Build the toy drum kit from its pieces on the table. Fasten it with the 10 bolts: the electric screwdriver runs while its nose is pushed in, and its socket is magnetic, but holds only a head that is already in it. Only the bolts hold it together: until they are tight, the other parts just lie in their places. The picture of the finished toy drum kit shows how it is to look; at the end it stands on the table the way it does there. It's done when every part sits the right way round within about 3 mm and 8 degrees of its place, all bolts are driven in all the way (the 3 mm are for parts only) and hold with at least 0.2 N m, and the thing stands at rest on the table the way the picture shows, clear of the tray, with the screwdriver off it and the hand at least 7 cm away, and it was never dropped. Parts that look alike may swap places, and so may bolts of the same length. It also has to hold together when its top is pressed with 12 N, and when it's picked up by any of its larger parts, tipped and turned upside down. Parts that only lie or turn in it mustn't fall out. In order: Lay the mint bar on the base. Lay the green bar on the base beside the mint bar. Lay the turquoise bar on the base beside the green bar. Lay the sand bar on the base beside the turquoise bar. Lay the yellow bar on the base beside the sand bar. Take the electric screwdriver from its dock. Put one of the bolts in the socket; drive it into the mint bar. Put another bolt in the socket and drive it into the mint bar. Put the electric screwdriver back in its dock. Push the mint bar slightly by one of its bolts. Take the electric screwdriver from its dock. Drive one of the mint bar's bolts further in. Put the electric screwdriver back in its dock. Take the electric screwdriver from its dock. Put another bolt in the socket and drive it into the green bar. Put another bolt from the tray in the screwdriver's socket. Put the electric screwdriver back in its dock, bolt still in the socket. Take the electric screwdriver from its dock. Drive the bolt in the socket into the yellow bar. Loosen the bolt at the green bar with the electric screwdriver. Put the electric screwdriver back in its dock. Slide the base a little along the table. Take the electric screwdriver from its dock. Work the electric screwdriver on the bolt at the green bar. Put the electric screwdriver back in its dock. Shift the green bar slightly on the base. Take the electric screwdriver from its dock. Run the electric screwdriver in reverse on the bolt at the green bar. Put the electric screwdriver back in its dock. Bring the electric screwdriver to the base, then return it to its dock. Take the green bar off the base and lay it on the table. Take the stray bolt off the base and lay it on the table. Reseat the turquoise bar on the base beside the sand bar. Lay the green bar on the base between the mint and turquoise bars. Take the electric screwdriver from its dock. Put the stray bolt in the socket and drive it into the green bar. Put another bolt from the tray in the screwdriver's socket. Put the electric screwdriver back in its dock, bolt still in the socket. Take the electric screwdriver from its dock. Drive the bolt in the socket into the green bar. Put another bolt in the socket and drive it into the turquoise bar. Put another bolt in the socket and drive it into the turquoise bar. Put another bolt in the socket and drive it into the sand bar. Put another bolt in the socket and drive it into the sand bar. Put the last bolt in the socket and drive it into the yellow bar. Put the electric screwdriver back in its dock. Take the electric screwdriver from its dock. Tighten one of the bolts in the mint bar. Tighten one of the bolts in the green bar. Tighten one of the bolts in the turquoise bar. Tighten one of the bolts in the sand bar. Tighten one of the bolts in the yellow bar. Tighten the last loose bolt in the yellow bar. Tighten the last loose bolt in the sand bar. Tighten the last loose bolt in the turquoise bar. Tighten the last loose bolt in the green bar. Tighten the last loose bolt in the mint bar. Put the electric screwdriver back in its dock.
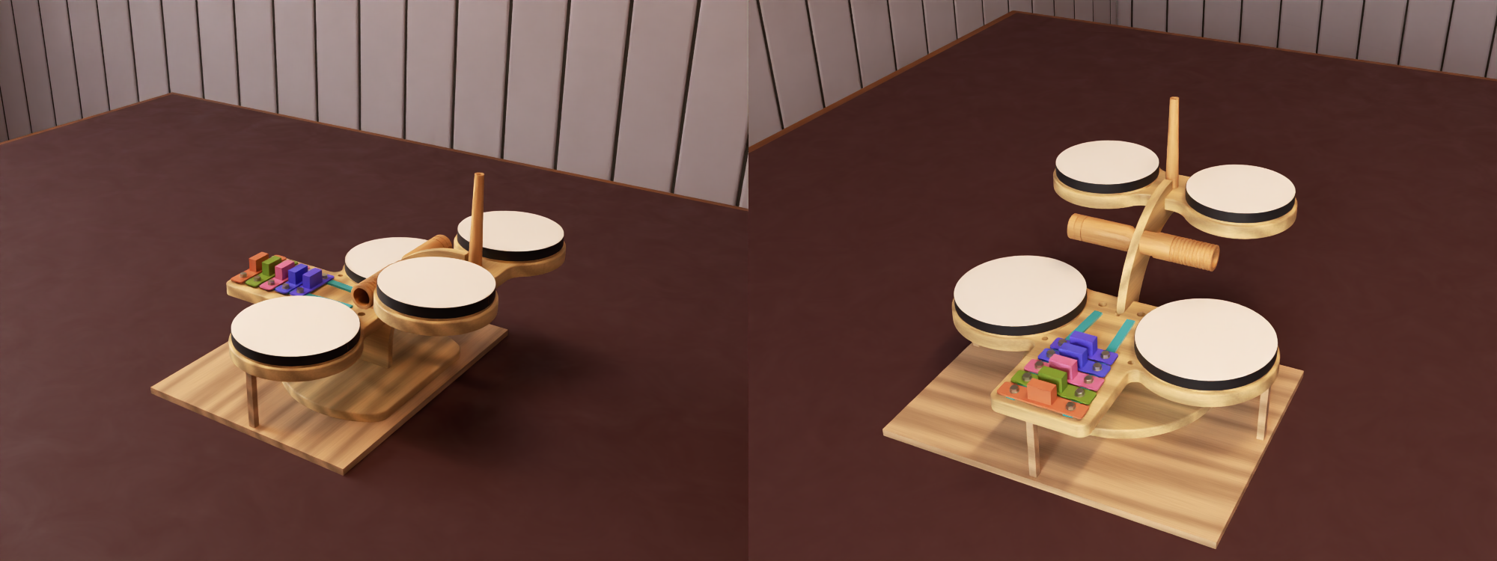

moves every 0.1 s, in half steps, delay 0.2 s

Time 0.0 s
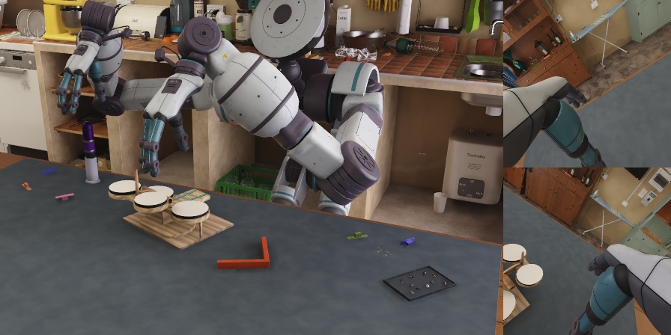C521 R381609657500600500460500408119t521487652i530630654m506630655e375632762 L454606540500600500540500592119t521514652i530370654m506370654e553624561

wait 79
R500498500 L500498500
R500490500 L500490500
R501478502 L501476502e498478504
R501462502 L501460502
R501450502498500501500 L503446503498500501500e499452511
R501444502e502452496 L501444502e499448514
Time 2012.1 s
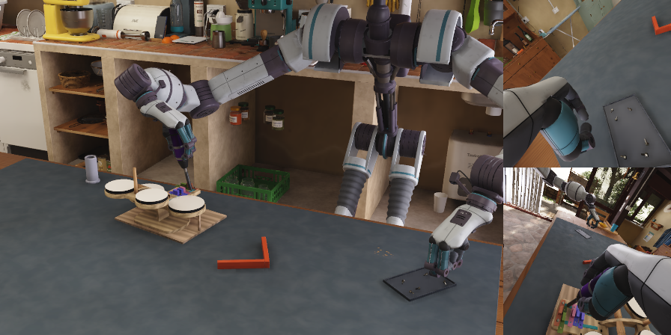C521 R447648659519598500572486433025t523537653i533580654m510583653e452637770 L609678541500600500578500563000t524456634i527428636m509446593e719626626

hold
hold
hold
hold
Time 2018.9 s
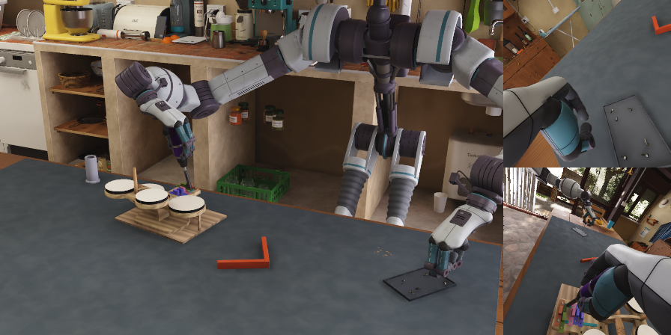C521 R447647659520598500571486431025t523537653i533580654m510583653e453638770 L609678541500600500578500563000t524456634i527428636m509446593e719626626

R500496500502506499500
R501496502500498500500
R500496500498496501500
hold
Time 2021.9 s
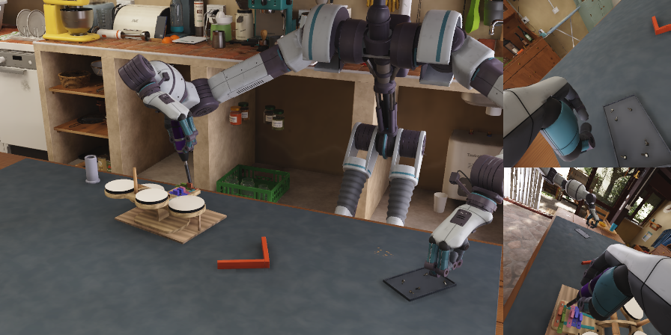C521 R448643661515599497572487432025t523537653i533580654m510583653e452636772 L609678541500600500578500562000t524456634i527428636m509446593e719626626

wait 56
R498494501
R497492499
R497488499
R497486499
R498486501
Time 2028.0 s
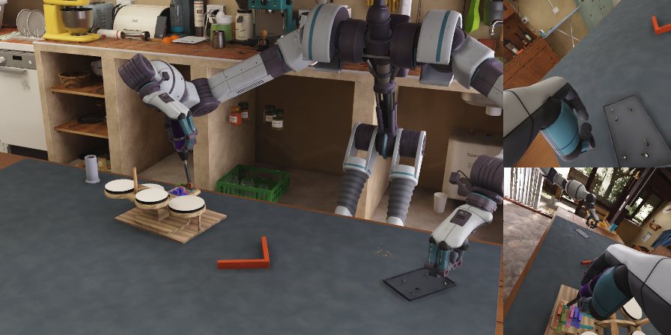C521 R447642660515599497572487432025t523537653i533580654m510583653e452636772 L609678541500600500578500562000t524456634i527428636m509446593e719626626

R498490501
hold
hold
hold
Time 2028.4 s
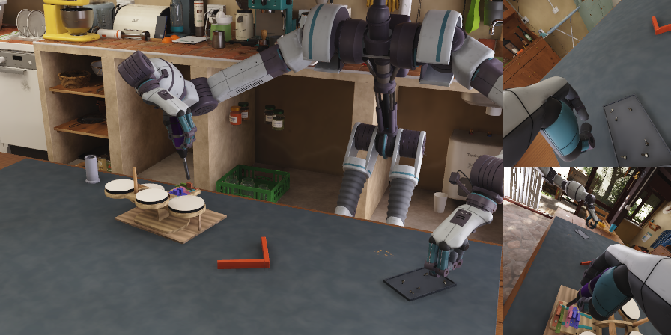C521 R447640661515599498572487432025t523537653i533580654m510583653e451635771 L609678541500600500578500562000t524456634i527428636m509446593e719626626

hold
hold
hold
R500498500
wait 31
R502500499
R502506499
R502514496
R502520496
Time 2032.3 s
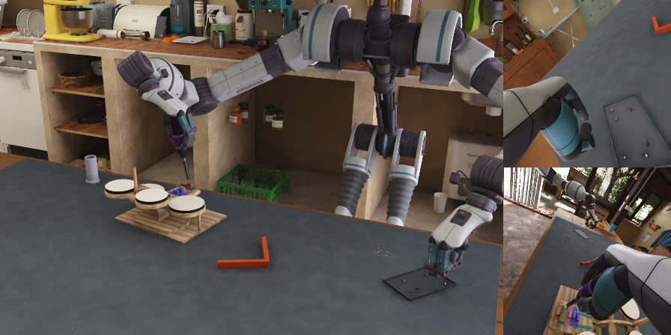C521 R447641660515599497572487432025t523537653i533580654m510583653e451635771 L609678541500600500578500563000t524456634i527428636m509446593e719626626

R504520495
R504516495
R503510498
R503506501
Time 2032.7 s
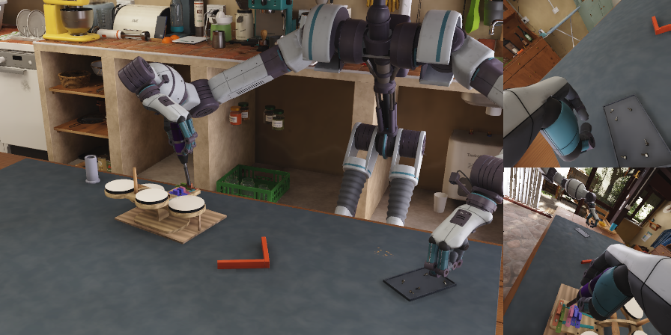C521 R447645659515599498572487432025t523537653i533580654m510583653e452637771 L609678541500600500578500562000t524456634i527428636m509446593e719626626

hold
hold
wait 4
Rt502526491
hold
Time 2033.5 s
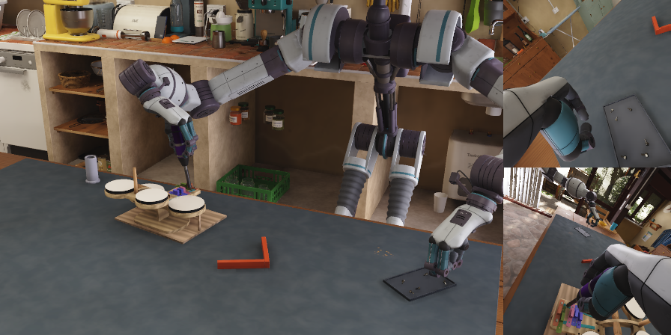C521 R448646659515599498572487432025t523537653i533580654m510583653e453638772 L609678541500600500578500562000t524456634i527428636m509446593e719626626

Rt501526491
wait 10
R501498502
R501500502m499484494
hold
R502500499t500526491
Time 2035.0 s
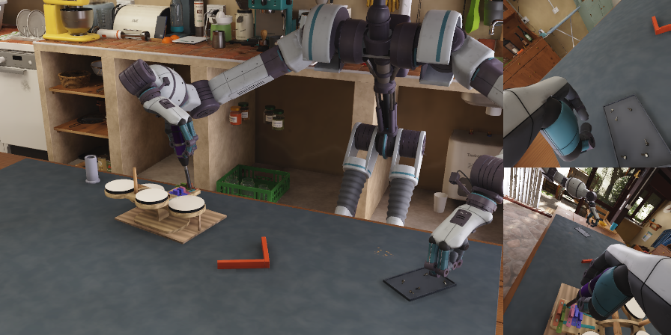C521 R448647660515599498572487432025t523537653i533580654m510583653e453638772 L609678541500600500578500562000t524456634i527428636m509446593e719626626

hold
hold
R500498500
R500500500
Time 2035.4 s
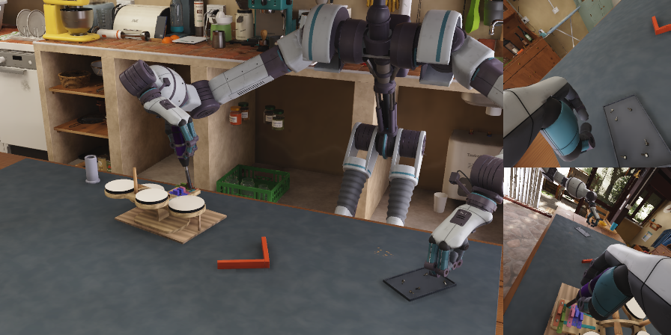C521 R448647659515599498572487432025t523537653i533580654m509583653e453638772 L609678540500600500578500562000t524456634i527428636m509446593e719626626

hold
R501500502500498500500
R501500502500496500500
R500500500500494500500
R500500500498494501500
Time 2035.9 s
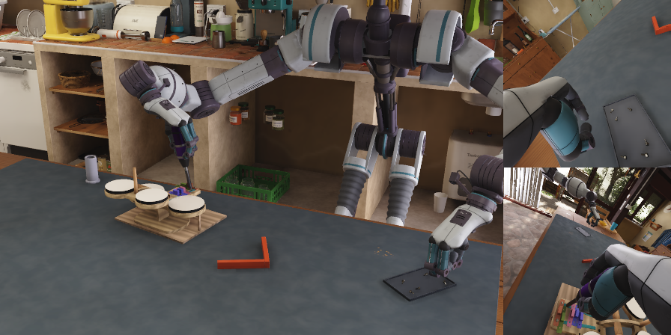C521 R448647659515599498573487433025t523537653i533580654m509583653e453638772 L609678541500600500578500562000t524456634i527428636m509446593e719626626

R500500500498492501500
R501500502498490501500
R501500502498492501500
R500500500500496500500t500526491
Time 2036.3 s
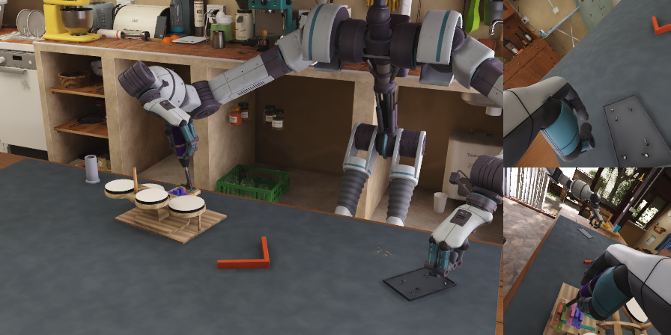C521 R448647660515599497576487437025t523537653i533580654m509583653e453638770 L609678541500600500578500562000t524456634i527428636m509446593e719626626

R498500501502502499500
R499500498502508499500
R499500498503512501500
R502498499503514501500
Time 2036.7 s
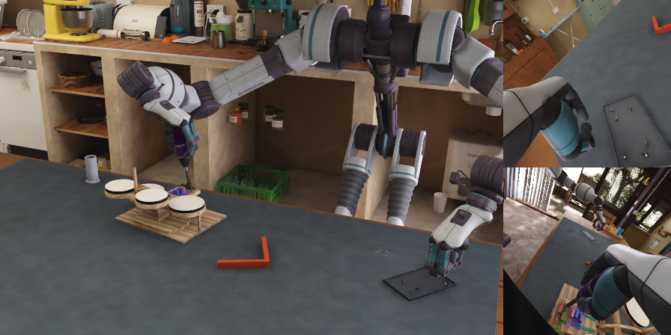C521 R448647660515599498577487438025t523537653i533580654m509583653e453638770 L609678541500600500578500563000t524456634i527428636m509446593e719626626

R502498499503514501500
R502500499503514501500
R502500499503514501500
R503498501503514501500
